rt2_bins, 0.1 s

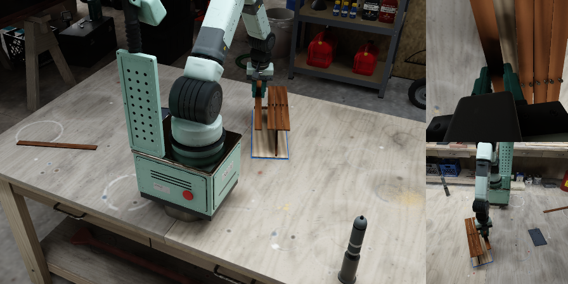R 489 -26 152, 8 4 -100, 38 -93 0, 23. Camera -927 -554 1003, 72 37 -58, 45 -89 -1

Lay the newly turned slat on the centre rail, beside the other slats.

0 131 124 125 127 128 127 255
